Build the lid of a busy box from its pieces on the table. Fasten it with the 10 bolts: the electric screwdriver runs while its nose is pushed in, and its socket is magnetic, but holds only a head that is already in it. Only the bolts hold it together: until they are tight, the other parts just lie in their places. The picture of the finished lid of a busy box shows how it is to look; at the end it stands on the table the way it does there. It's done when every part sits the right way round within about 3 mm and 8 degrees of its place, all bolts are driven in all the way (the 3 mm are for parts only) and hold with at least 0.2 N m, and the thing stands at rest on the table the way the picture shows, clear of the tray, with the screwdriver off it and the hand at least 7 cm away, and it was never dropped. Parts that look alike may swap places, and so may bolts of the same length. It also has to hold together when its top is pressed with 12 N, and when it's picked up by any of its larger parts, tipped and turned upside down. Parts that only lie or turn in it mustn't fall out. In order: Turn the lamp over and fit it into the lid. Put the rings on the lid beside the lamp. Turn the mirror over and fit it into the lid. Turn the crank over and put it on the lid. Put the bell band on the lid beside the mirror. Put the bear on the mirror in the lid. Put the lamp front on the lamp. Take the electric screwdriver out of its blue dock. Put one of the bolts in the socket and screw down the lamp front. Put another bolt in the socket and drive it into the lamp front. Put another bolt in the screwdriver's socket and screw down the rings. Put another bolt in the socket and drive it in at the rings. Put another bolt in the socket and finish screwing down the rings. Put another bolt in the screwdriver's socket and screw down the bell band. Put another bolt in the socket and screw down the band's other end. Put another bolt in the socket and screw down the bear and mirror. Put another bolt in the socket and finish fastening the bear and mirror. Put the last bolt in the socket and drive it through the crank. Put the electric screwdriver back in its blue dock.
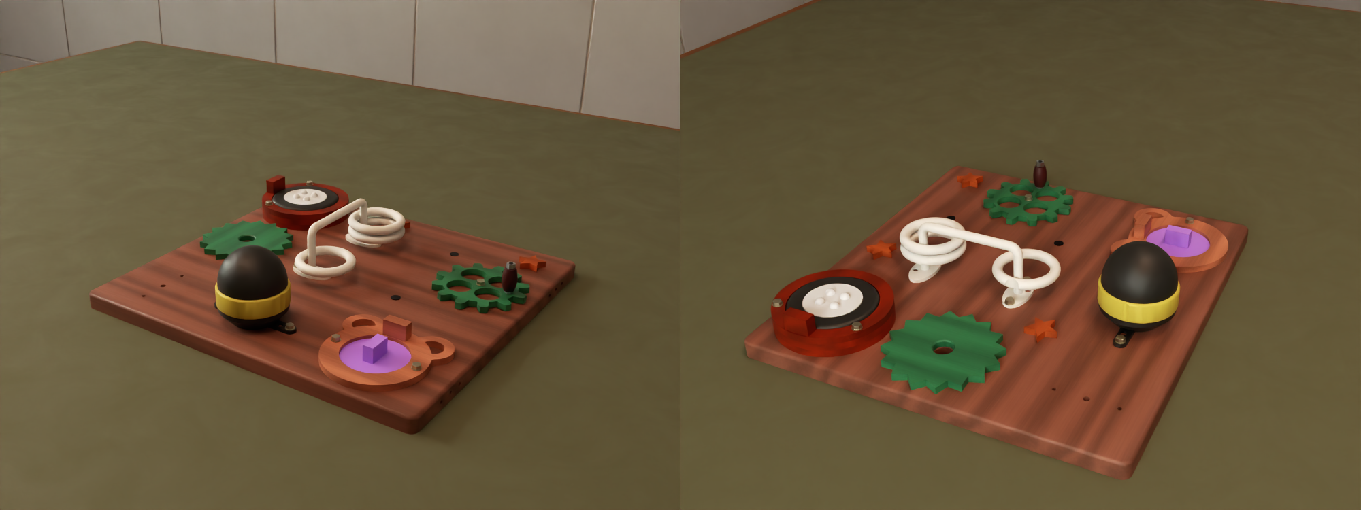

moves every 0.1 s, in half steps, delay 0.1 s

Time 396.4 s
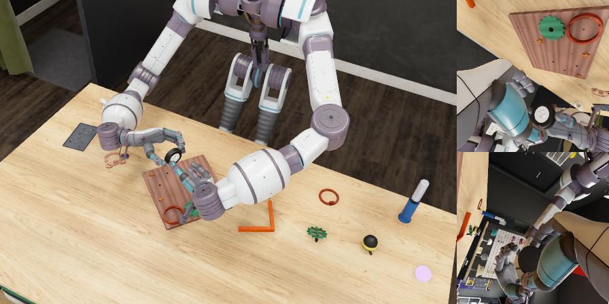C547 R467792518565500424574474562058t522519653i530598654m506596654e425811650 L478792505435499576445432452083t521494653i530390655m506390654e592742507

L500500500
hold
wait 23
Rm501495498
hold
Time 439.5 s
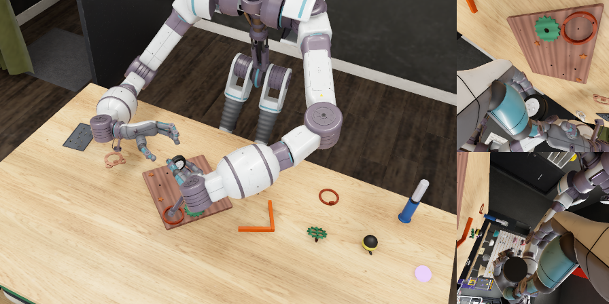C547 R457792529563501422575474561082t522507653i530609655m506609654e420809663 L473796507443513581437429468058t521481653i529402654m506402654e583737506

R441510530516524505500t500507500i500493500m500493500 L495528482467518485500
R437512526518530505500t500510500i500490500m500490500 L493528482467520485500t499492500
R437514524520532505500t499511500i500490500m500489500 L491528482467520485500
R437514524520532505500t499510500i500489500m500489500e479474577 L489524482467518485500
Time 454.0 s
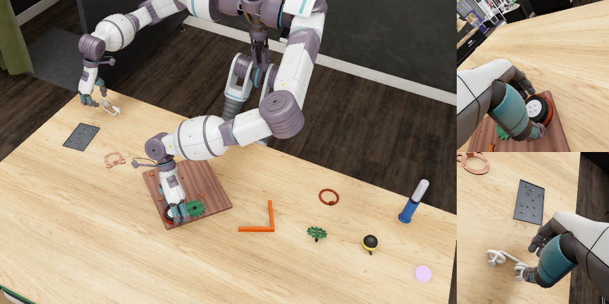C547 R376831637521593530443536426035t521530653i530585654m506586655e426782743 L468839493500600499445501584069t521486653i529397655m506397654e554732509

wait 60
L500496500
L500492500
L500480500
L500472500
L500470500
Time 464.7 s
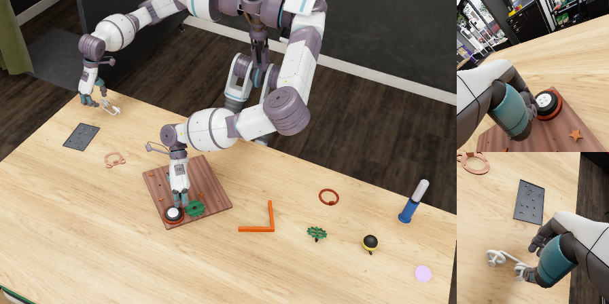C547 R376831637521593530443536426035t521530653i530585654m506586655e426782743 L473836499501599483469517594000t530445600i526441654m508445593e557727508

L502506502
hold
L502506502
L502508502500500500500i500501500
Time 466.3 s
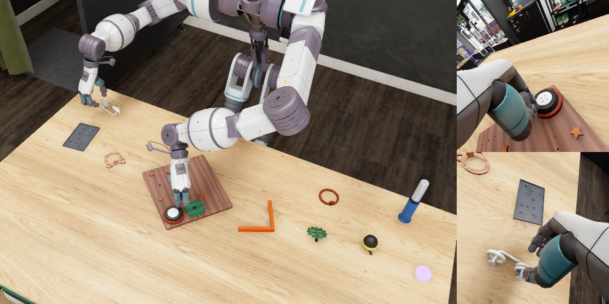C547 R375832637521593530443536426035t521530653i530585654m506586655e426782743 L474835500501598482469517594000t530445600i526440654m508445593e558726507

L519488479
L519498479
L515498484
L508500492e506492498
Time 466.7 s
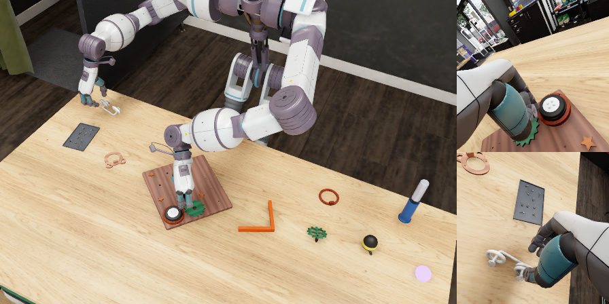C547 R376831637521593530443536426035t521530653i530585654m506586655e426782743 L477834496501598483469517594000t530445600i526440654m508445593e562725506

hold
hold
hold
hold
hold
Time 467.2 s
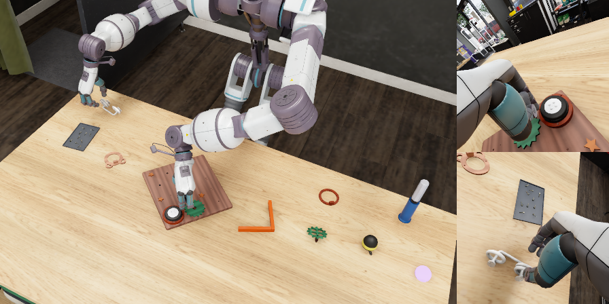C547 R376831637521593530443536426035t521530653i530585654m506586655e426782743 L478834496501598483469517594000t530445600i526440654m508445593e562724506

hold
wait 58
L496498502
L492498506
L484496509
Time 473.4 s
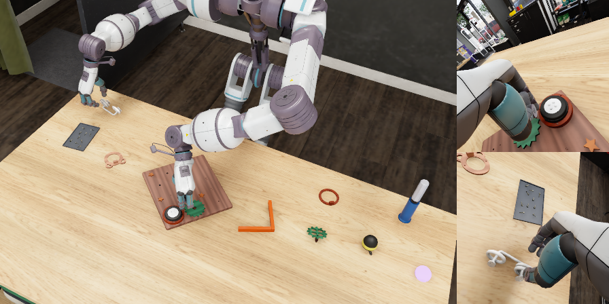C547 R376831637521593530443536426035t521530653i530585654m506586655e426782743 L477833496501598483469517594000t530445600i526440654m508445593e562724506

L480498513
L482502511
L488508508
L494512502
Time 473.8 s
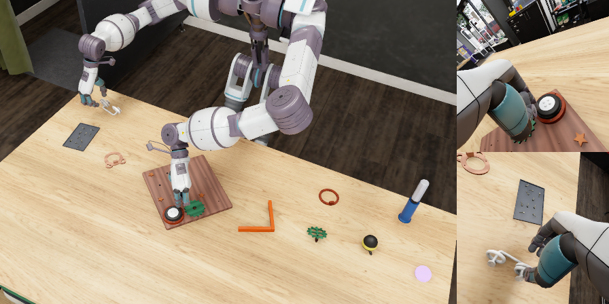C547 R375831637521593530443536426035t521530653i530585654m506586655e426782743 L474834499501598483469517594000t530445600i526440654m508445593e558725507

L498514500
L500512502e494504502
L500508502
L500504502
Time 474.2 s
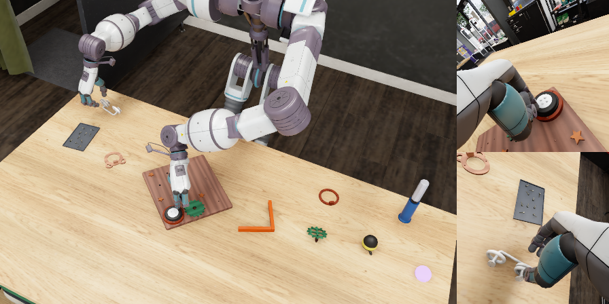C547 R376831637521593530443536426035t521530653i530585654m506586655e426782743 L473836499501598483469517594000t530445600i526440654m508445593e557727508

L502506502
L504506504
hold
L502508504
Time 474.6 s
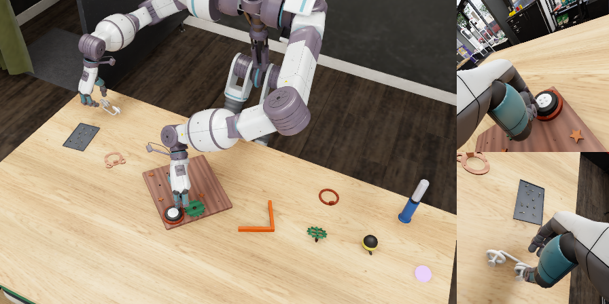C547 R376831637521593530443536426035t521530653i530585654m506586655e426782743 L473836499500598482469517594000t530445600i526440654m508445593e557727508

L502508502
L504508504
hold
L504508504
L504508504
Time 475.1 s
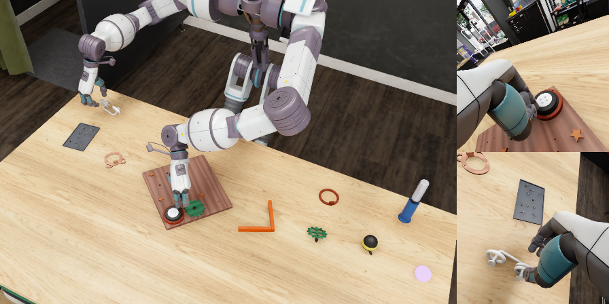C547 R376832637521593530443536426035t521530653i530585654m506586655e426782743 L473836499500598482469517593000t530445600i526440654m508445593e557727508

L504508504i500502499
hold
L502504502i501503499
L502498502
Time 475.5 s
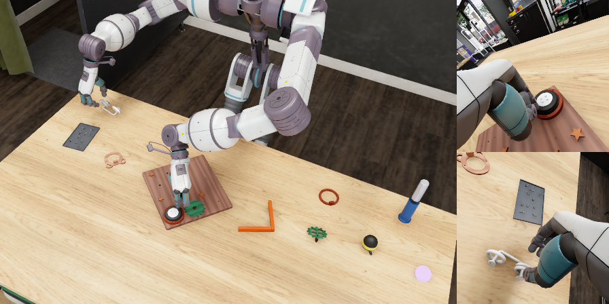C547 R376831637521593530443536426035t521530653i530585654m506586655e426782743 L474836500500598482469517593000t530445600i526440654m508445593e558727508

L504490500
L508482494i500503499
L514486486i500501500e514482494
L521494483i500499500
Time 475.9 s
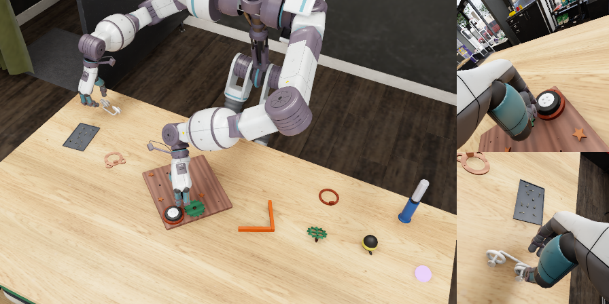C547 R375831637521593530443536426035t521531653i530585654m506586655e426782743 L475834499501598482469517594000t530445600i526442653m508445593e560725507

L517500485i500499500
L510500488
L506500494i499499500
hold
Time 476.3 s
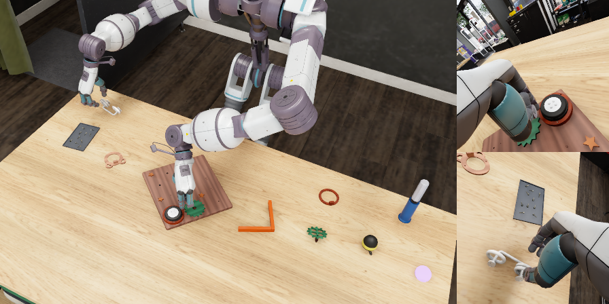C547 R376831637521593530443536426035t521530653i530585654m506586655e426782743 L478834496501598483469517594000t530446600i526441653m508445593e562724506

L500500500
hold
hold
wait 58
L496500504
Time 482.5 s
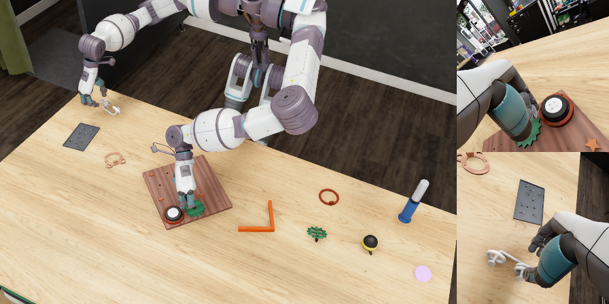C547 R376831637521593530443536426035t521530653i530585654m506586655e426782743 L478834496501598483469517594000t530446600i526441653m508445593e562724506

L490500508
L482498511
L478498511e478500505
L480502509
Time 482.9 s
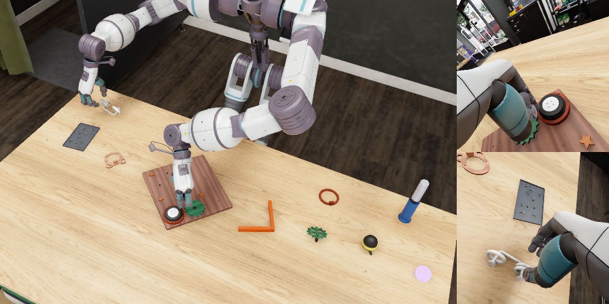C547 R376831637521593530443536426035t521530653i530585654m506586655e426782743 L475833498501598483469517594000t530446600i526441653m508445593e560725507

L486508506
L496514502
L500514500
L502510500
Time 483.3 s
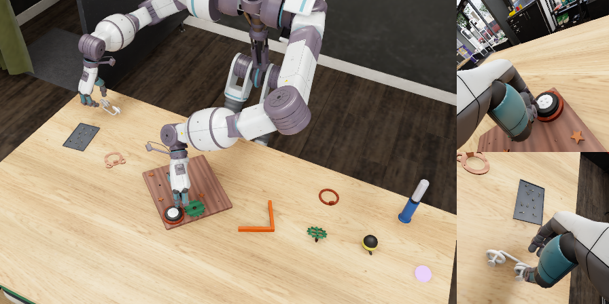C547 R376831637521593530443536426035t521530653i530585654m506586655e426782743 L473835499501598483469517594000t530446600i526441653m508445593e558726507

L500508502
L500504502
L502504504
L502504504
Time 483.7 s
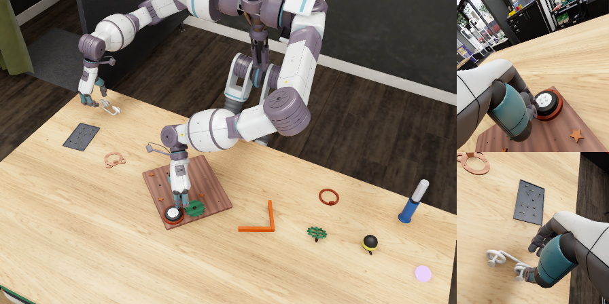C547 R376831637521593530443536426035t521530653i530585654m506586655e426782743 L473836499501598483469517594000t530446600i526440654m508445593e557727508

L502506502
L502506502i500499501
hold
hold
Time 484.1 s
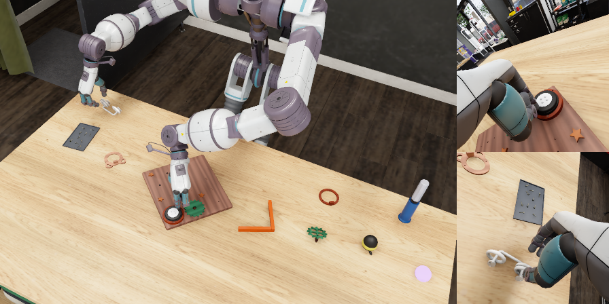C547 R376831637521593530443536426035t521530653i530585654m506586655e426782743 L474836499500598482469517593000t530445600i526439654m508445593e558727508

L504508502i500502500
L504508504i500504499
L504508504i500502499
L504508504
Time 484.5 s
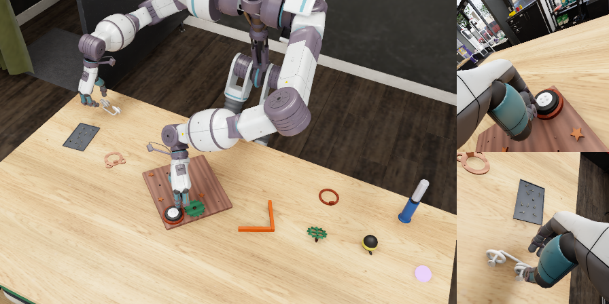C547 R376832637521593530443536426035t521530653i530585654m506586655e427782743 L474836500500598482469517594000t530445600i526439654m508445593e558727508

hold
Li499500500
Li500499500
L502502502i499500500
L504496500i500501500e500492498
L504488496
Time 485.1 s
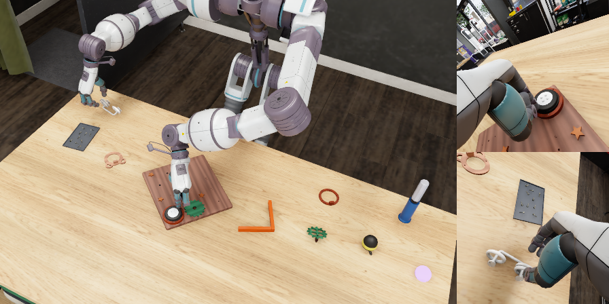C547 R376832637521593530443536426035t521530653i530585654m506586655e426782743 L474836500500598482469517594000t530446600i526439654m508445593e558727508

L508484490
L515486484
L517496483
L514500486
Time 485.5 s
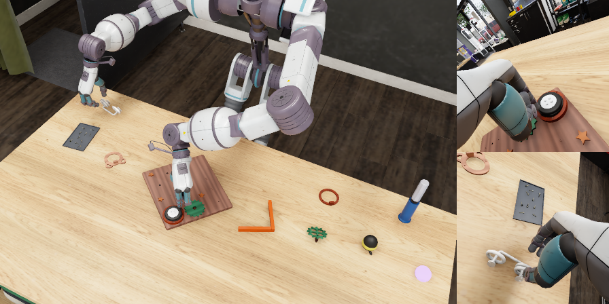C547 R375831637521593530443536426035t521531653i530585654m506586655e426782743 L476834498501598483469517594000t530445600i526440654m508445593e561725506

L508500490
hold
hold
hold
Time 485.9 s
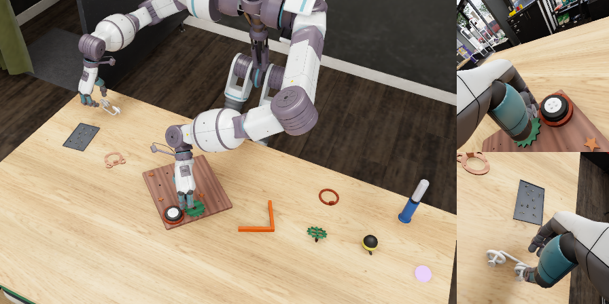C547 R376831637521593530443536426035t521530653i530585654m506586655e426782743 L478834496501598483469517594000t530445600i526440654m508445593e562725506

hold
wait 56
L496498502e492494502
L492498504
L484496509
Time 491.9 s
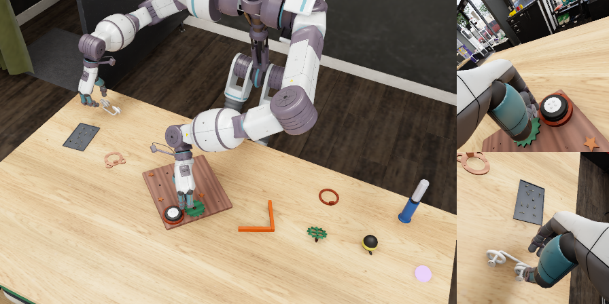C547 R376831637521593530443536426035t521530653i530585654m506586655e426782743 L477833497501598483469517594000t530445600i526440654m508445593e562724506

L480500513
L480504511
L486510506
L496514502
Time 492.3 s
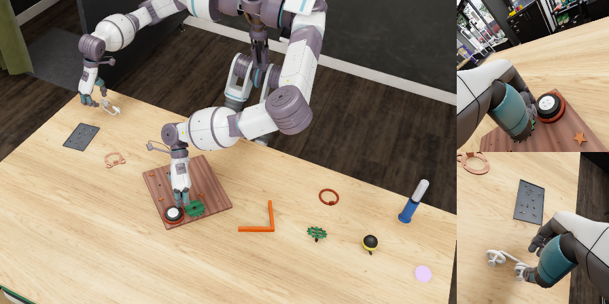C547 R375831637521593530443536426035t521530653i530585654m506586655e426782743 L473834499501598483469517594000t530445600i526440654m508445593e558726507

L500512500
L502510500
L502506502
L502506502e496498500
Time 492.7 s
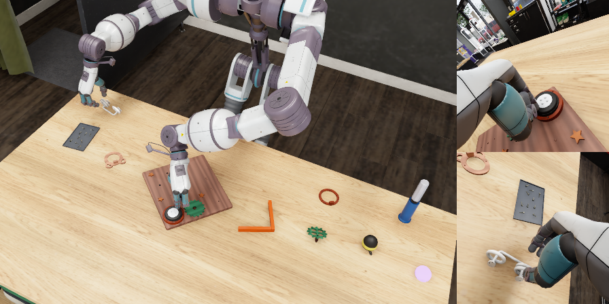C547 R376831637521593530443536426035t521530653i530585654m506586655e426782743 L474836499501598483469517594000t530445600i526440654m508445593e558727508

hold
L502506502
L502508502
L504508502
L504508504
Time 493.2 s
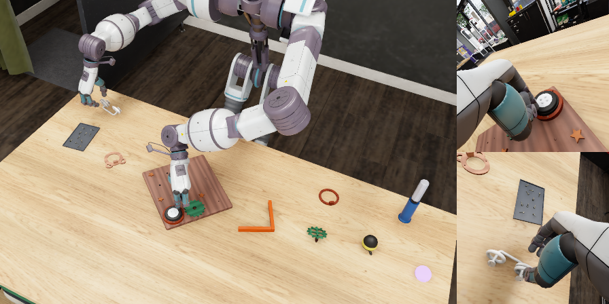C547 R376831637521593530443536426035t521530653i530585654m506586655e426782743 L474836499500598482469517594000t530445600i526440654m508445593e557727507

hold
L504508504
hold
Li500502499
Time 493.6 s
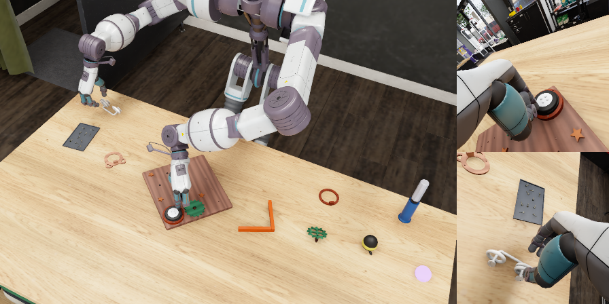C547 R376832637521593530443536426035t521530653i530585654m506586655e426782743 L474836499500598482469517594000t530445600i526439654m508445593e557727507

L504508502
L504508504i501503499
Li500500501
hold
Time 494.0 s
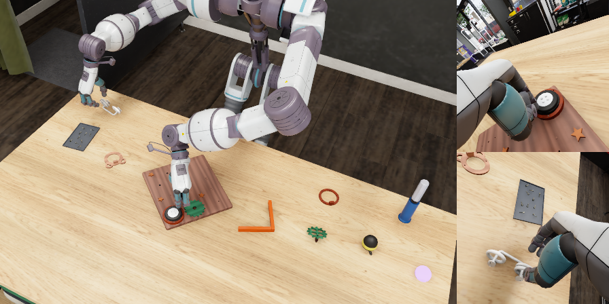C547 R376831637521593530443536426035t521530653i530585654m506586655e426782743 L474836500500598482469517593000t530445600i526439654m508445593e558727507

Li500503499
hold
L504508502
hold
hold
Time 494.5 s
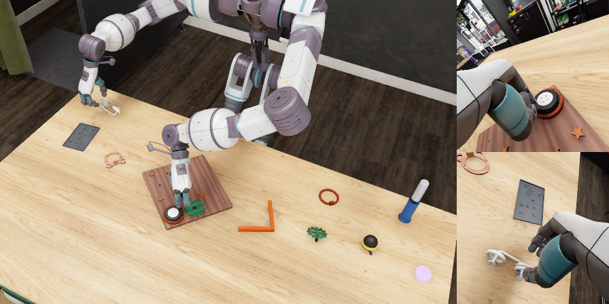C547 R376831637521593530443536426035t521530653i530585654m506586655e426782743 L474836500500598482469517594000t530445600i526440654m508445593e558727507

hold
Li500503499
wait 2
L502512500
L502516500
L502520502
L502524502i500503499
